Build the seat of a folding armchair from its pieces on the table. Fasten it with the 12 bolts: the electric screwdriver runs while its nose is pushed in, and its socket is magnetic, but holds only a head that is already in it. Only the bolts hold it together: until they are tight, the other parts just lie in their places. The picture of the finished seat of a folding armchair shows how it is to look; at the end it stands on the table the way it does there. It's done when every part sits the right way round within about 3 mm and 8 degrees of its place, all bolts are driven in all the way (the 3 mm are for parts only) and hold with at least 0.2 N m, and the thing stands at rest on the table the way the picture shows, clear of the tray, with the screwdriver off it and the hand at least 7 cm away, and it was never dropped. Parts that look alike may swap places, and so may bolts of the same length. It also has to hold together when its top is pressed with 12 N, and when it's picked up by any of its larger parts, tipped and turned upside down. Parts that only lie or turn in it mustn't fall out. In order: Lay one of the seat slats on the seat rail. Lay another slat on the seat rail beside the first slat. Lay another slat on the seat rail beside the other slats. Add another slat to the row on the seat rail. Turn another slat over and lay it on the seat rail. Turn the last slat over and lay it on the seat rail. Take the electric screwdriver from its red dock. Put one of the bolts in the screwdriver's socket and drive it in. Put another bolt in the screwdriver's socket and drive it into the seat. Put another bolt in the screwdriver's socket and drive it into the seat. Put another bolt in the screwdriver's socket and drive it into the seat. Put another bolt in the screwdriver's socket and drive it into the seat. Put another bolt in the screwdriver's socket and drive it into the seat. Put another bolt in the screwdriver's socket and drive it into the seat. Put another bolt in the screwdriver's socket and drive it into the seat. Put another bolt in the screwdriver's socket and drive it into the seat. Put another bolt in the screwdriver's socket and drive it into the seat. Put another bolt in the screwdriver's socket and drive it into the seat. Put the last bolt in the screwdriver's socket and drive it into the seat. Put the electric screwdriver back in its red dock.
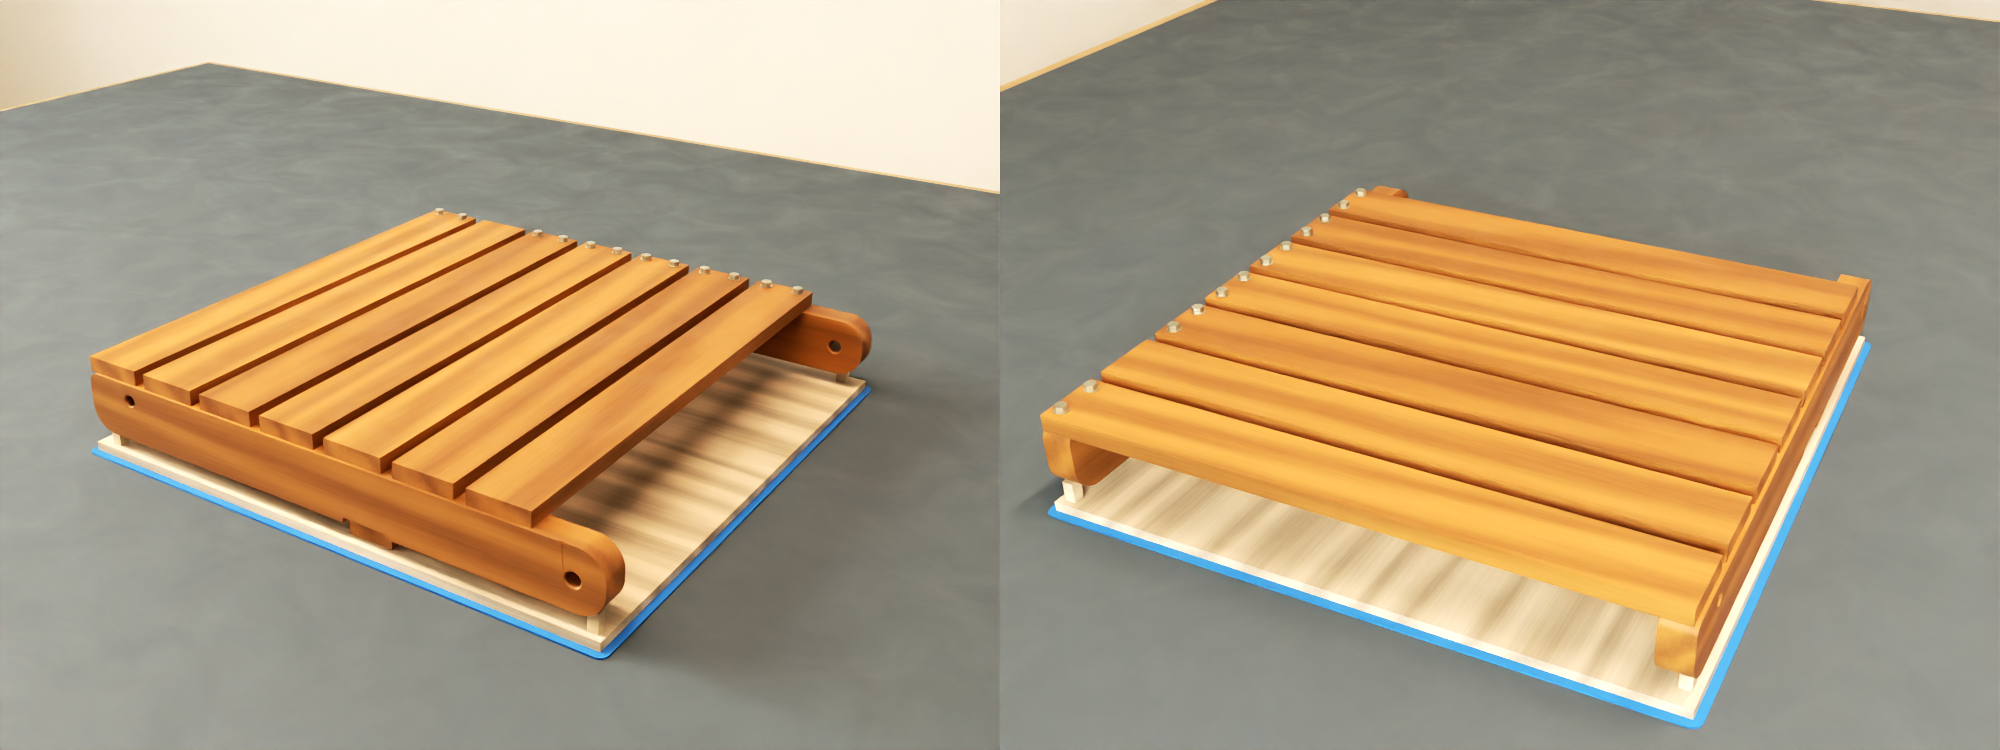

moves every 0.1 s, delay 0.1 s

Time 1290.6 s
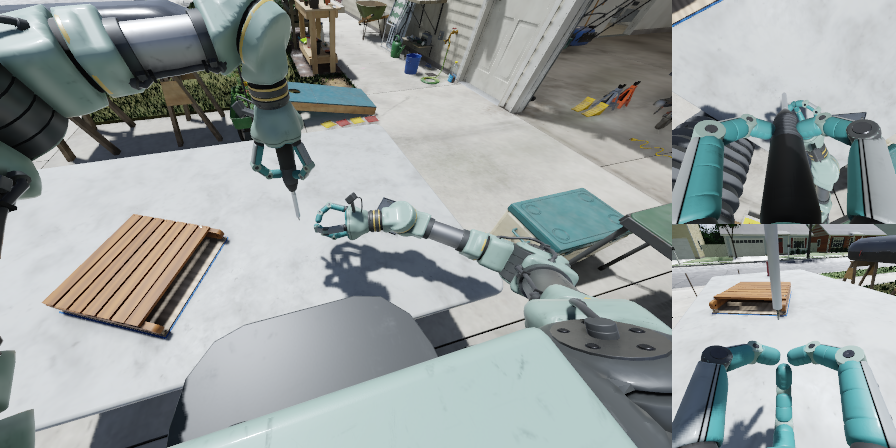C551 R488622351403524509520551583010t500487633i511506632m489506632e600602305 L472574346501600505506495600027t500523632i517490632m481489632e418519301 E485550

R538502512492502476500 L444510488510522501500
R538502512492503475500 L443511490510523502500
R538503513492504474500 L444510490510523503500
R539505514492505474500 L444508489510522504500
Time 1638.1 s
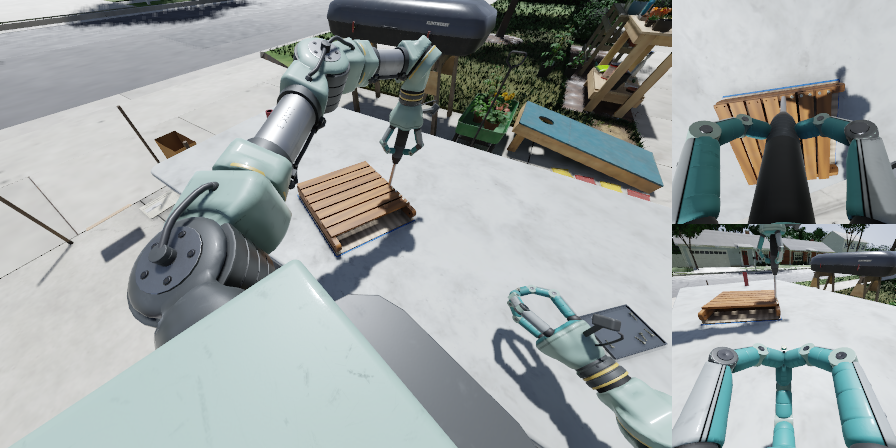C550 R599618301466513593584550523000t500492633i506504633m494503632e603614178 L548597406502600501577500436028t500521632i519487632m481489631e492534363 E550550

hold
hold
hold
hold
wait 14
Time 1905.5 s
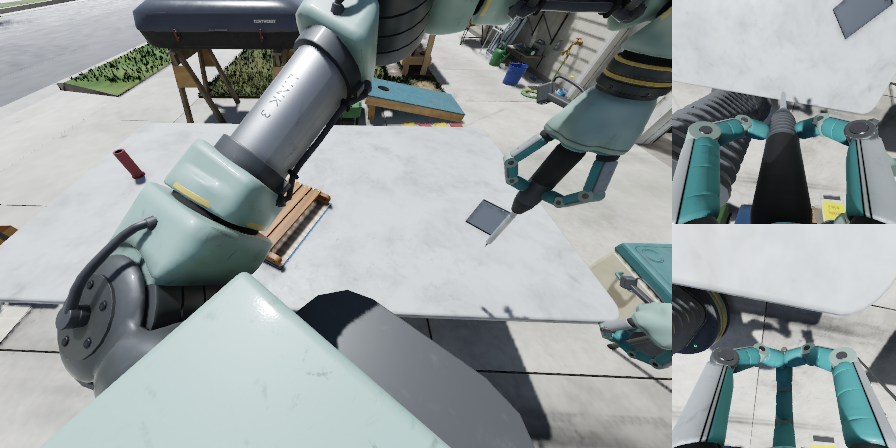C550 R662639267501600500590499456000t500493633i507504633m494504631e632565204 L588560311500600498583501556028t500521632i519486633m482490632e518505326 E542550

Lt501484489 E569500
Lt501484489
Lt501484489
Lt501484489
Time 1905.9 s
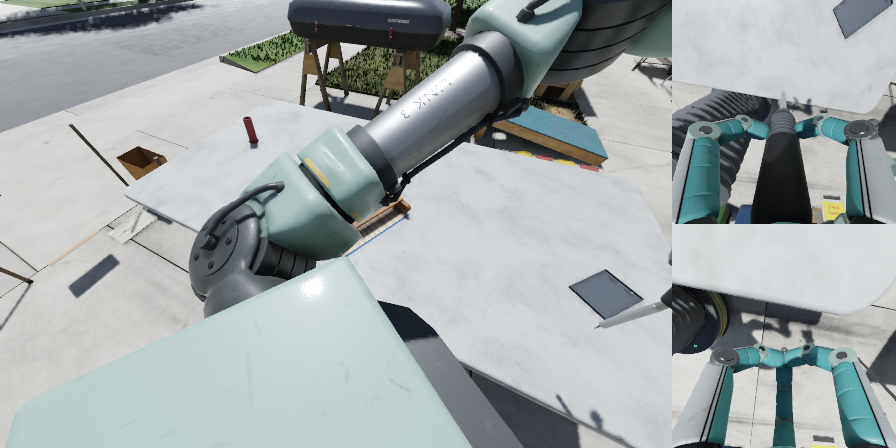C550 R664639207500600500569499427000t500493633i507504633m494504631e614565159 L611560275500600499597501523028t500521632i519486633m482490632e551505314 E563550

Lt501484489
Lt501484489
Lt501484489
Lt501484489
Lt501484489
Lt501485489
Lt501485489
Lt501485489
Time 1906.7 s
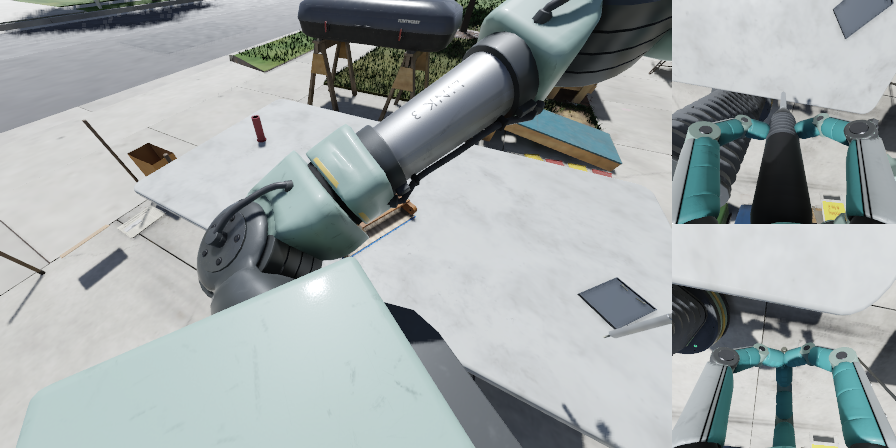C550 R664639204500600500567500426000t500493633i507504633m494504631e613566157 L611560273500600499598501521028t500521632i519486633m482490632e552505313 E564550

Lt501484489
Lt501484489
Lt501484489
Lt501485489
Lt501485489
Lt501484489
Lt501484489
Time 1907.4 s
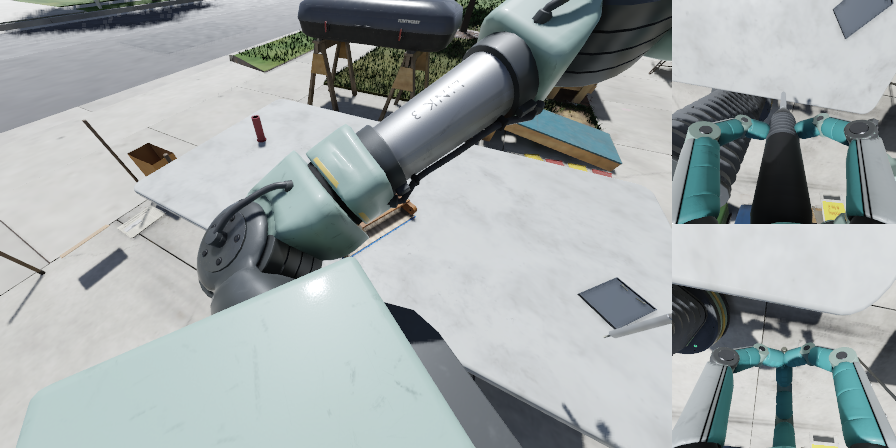C550 R664639204500600500567499426000t500493633i507504633m494504631e613565157 L611560273500600499598501521028t500521632i519486633m482490632e552505313 E564550

Lt501484489
Lt501484489
Lt501485489
Lt501485489
Lt501484489
Lt501484489
Lt501484489
Lt501484489
Lt501484489
Lt501484489
Lt501485489
Lt501485489
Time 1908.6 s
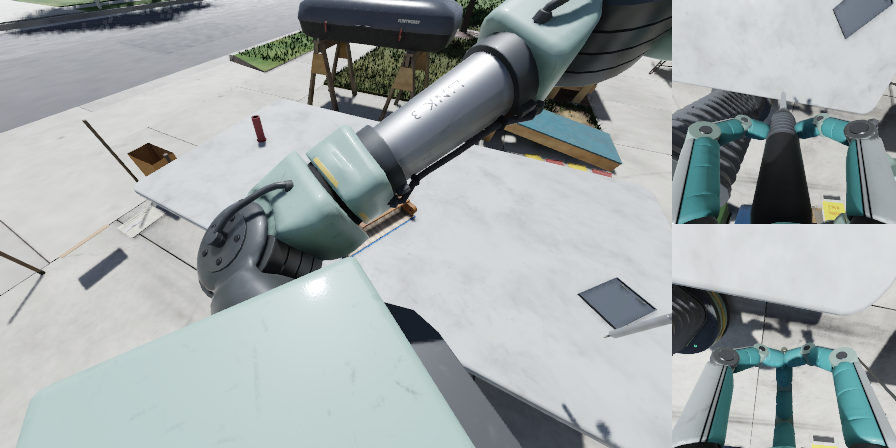C550 R664639204500600500567499426000t500493633i507504633m494504631e613565157 L611560273500600499598501521028t500521632i519486633m482490632e552505313 E564550

Lt501484489
Lt501484489
Lt501484489
Lt501484489
Lt501484489
Lt501484489
Lt501484489
Lt501484489
Lt501484489
Lt501484489
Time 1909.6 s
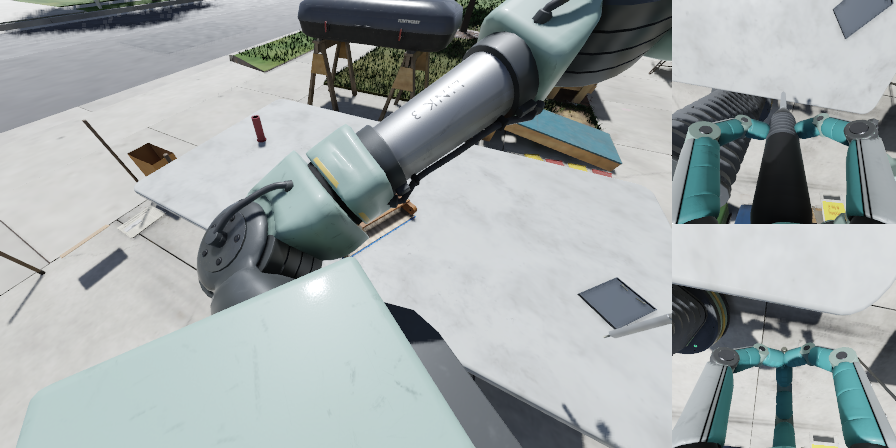C550 R664639204500600500567499426000t500493633i507504633m494504631e613565157 L611560273500600499598501521028t500521632i519486633m482490632e552505313 E564550

Lt501484489
Lt501484489
Lt501484489
Lt501484489
R498495500 L496499504500501500500t501484489
R498490500 L493501509501502500500t501484489
R495484505503499500500 L487503520502505500500t501484489
R489480514508498501500 L480504532504508500500t501484489
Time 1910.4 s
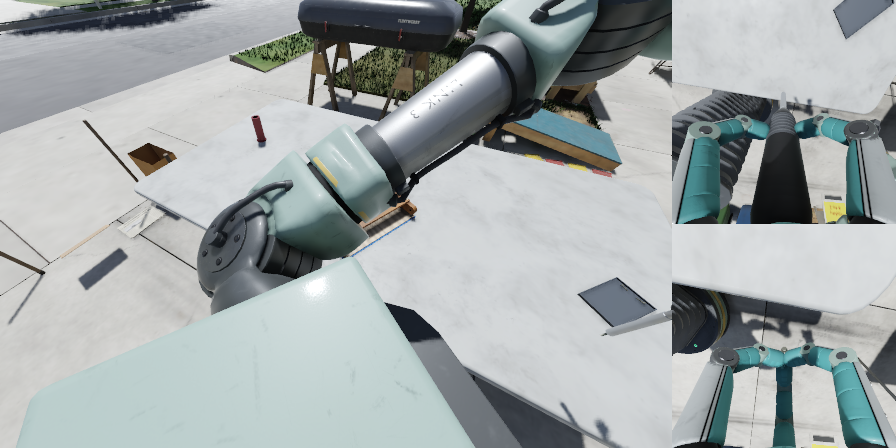C550 R664638204500600500567500426000t500493633i507504633m494504631e613565156 L611561274499600499598501520028t500521632i519486633m482490632e552505314 E564550

R481480524514496501500 L473506542505511501500t501484489
R474484533519494501500 L470509547506513501500t501484489
R469489537523493501500 L468510548506513502500t501484489
R467491538525493501500 L468509547506513502500t501484489
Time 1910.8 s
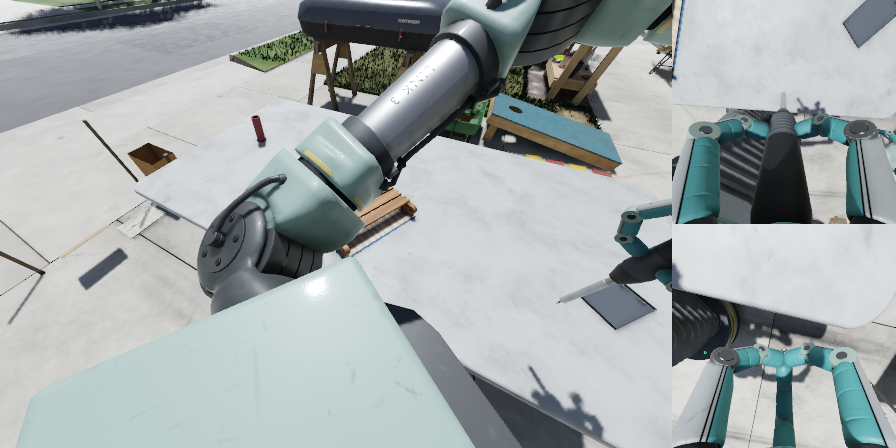C550 R658631213499599515571512430000t500493633i507504633m494504631e611565151 L602564288499600505600501507028t500521632i519486633m482490632e544504326 E564550

R468491538526494500500 L468509548506513503500t501484489
R469491539526494500500 L468510550506513503500t501484489
R469491540525494500500 L468510551506513503500t501484489
R468492541525494499500 L470509551506513503500t501484489
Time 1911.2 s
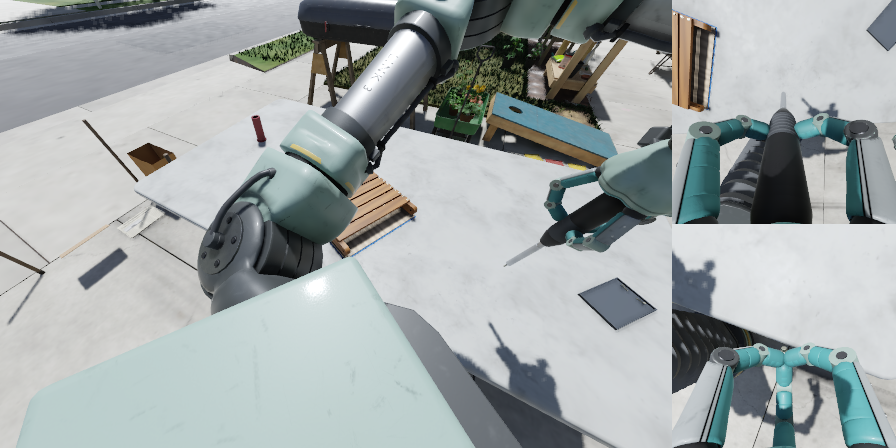C550 R646628228496589546576533444000t500493633i507504633m494504631e606571144 L591568307498599513599504490028t500521632i519486633m482490632e533503339 E564550

R468492540526494498500 L471508551506513503500t501484489
R468494539526495498500 L471508551506513503500t501484489
R468494538526495497500 L470508551506513504500t501484489
R468494539526496497500 L470509550506512504500t501484489
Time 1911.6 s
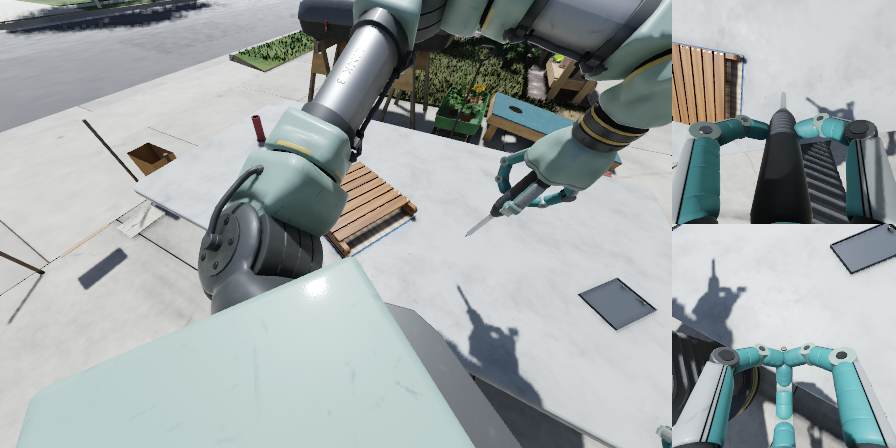C550 R635625244493569572580547463000t500493633i507504633m494504631e602581141 L580573327497598521596509473028t500521632i519486633m482490632e521504349 E564550

R469493540526496496500i494497496 L470508549506512504500t501484489
R470493541525497496500 L470507547506512505500t501484489
R471493540525497496500 L470506546506513505500t501484489e470509516
R471493538524498496500 L471507545506513505500t501484489e470515518
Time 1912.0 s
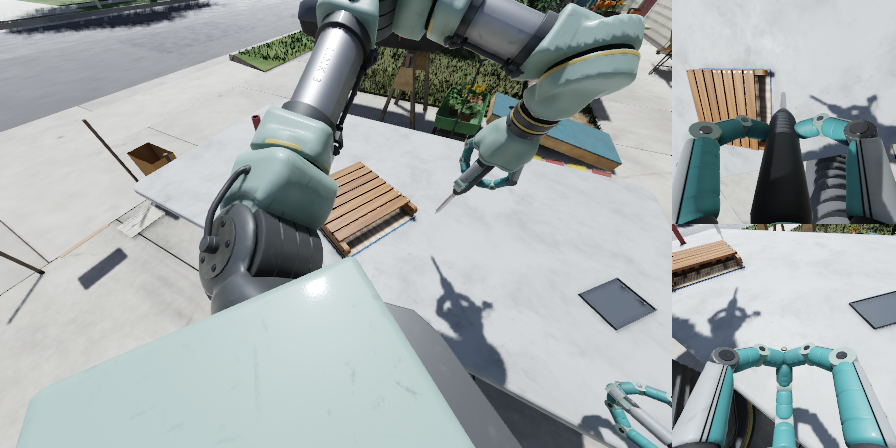C550 R623623260491542590584552485000t500493633i507504633m494504632e596595144 L569577346496596529590516459028t500521632i518486633m482490632e508506356 E564550

R475495531520499497500 L470508546505512505500t501484489e468523520
R481496522514500498500 L469510547506512506500t501484489e468527520
R489497513509500499500 L468511547506512506500t501484489e467529518
L469510547506512506500t501484489
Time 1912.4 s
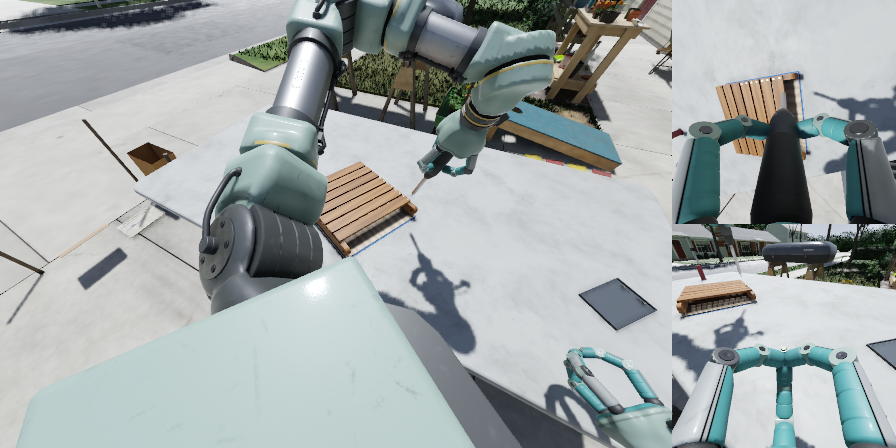C550 R614620272490517598586551500000t500493633i507504633m494504632e589609151 L557580364495593536580525446028t500521632i518486633m482490632e494513364 E564550

L470510546506512506500t501484489e469521510
L472508546506512506500t501484489e471522509
L473509542506511507500t501484489
R499499499 L475510538505510506500t501484489
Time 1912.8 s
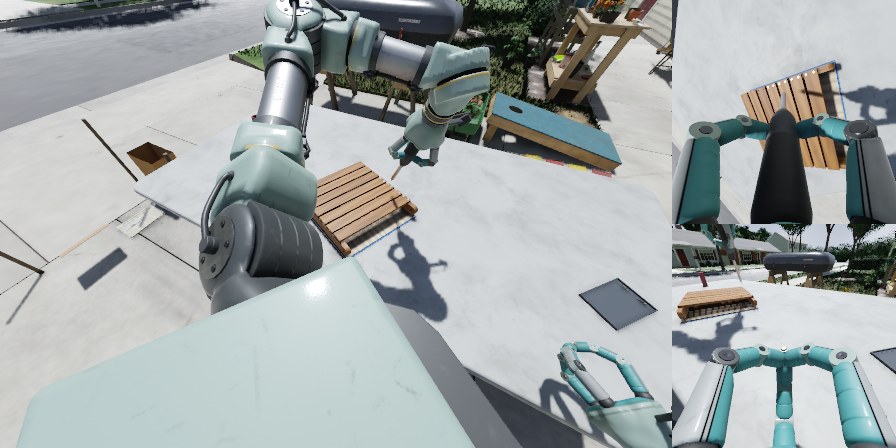C550 R613620274490514599586550502000t500493633i507504633m494504632e587612153 L546585383494590544568535436028t500521632i518486633m482490632e481523368 E564550

L481513528504508505500t501484489e484520504
L490513515t501484489
L496512505t501484489
L500507500t501484489
